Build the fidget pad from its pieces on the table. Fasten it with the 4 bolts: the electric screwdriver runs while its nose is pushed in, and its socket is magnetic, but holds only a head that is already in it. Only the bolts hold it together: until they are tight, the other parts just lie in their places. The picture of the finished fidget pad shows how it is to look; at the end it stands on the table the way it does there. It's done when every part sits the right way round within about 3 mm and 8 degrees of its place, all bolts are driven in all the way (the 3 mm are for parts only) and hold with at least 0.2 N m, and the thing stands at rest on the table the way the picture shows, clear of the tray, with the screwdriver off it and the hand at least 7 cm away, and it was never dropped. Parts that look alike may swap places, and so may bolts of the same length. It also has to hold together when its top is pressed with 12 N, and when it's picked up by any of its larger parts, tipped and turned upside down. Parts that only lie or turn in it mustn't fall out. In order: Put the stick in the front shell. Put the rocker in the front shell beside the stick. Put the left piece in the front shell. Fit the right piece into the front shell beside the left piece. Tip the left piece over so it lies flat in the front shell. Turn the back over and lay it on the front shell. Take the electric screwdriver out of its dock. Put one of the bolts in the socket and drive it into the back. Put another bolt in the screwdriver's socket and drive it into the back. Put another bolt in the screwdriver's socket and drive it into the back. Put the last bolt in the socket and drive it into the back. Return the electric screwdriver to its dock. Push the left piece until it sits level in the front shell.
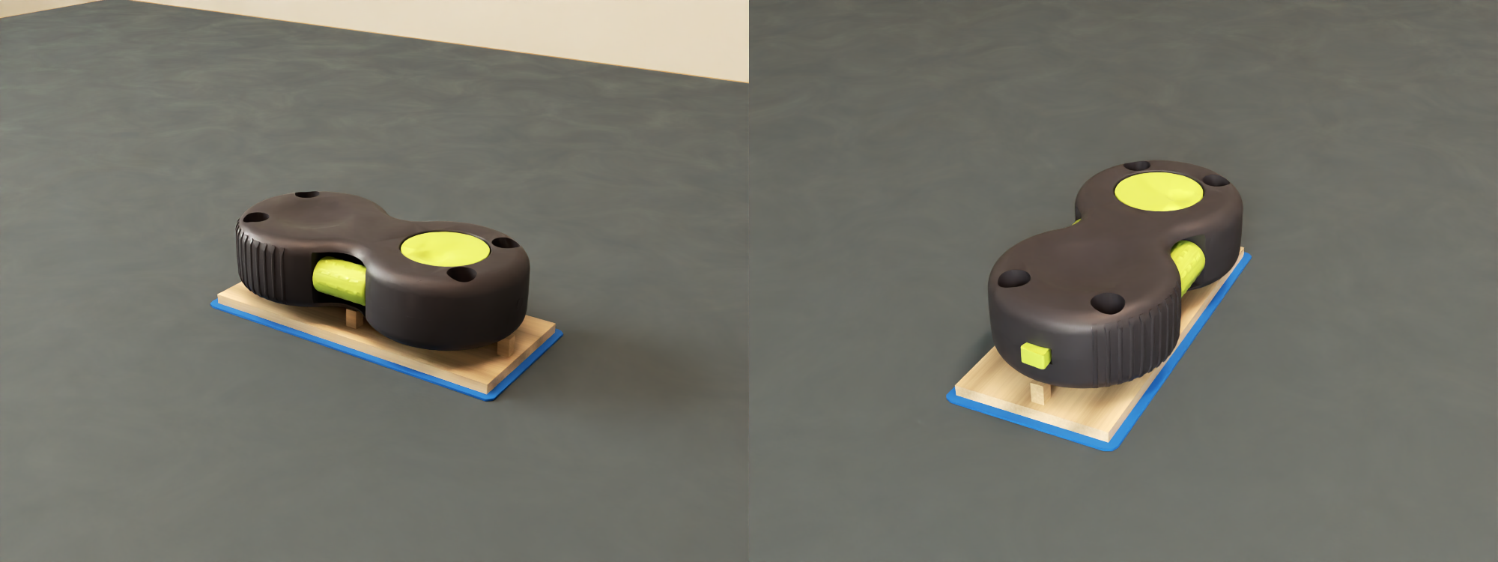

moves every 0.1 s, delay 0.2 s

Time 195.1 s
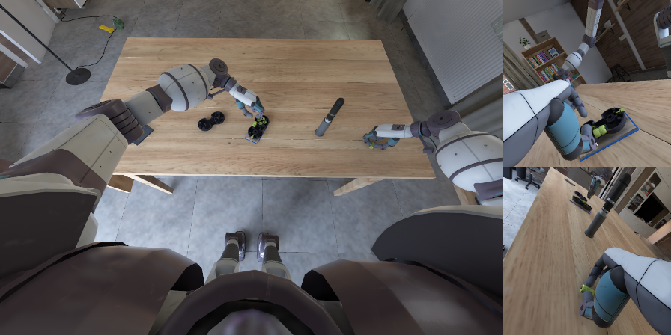C568 R651684356500600500415500552003t524540633i527571635m509554587e658597242 L506668384538591481418542540008t524462633i526421635m509446593e404599323

R500497501m500500496
R500496501m500500496
R500495500m500501497
R499494499
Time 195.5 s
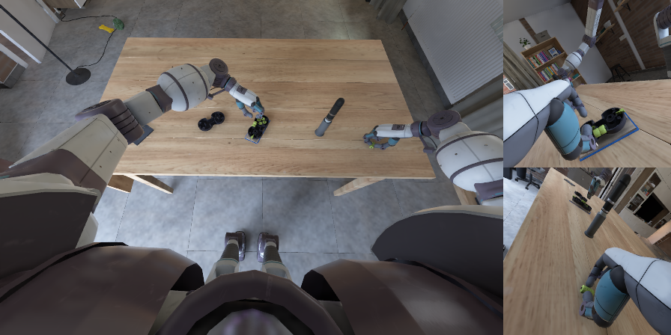C568 R651684356500600500415500552002t524540634i527571635m509554582e658596241 L506668384538591481418542540008t524462633i526421635m509446593e404599323

R499494499m500502499
R500496500
Rt501506497
hold
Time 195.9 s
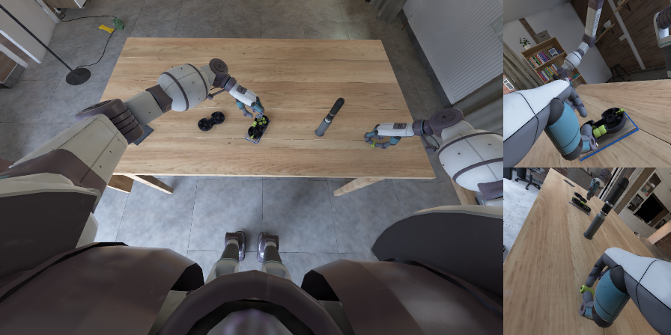C568 R651681356500600500415500552003t524540634i527571635m509555579e659595241 L506668384538591481418542540008t524462633i526421635m509446593e404599323

hold
hold
hold
hold
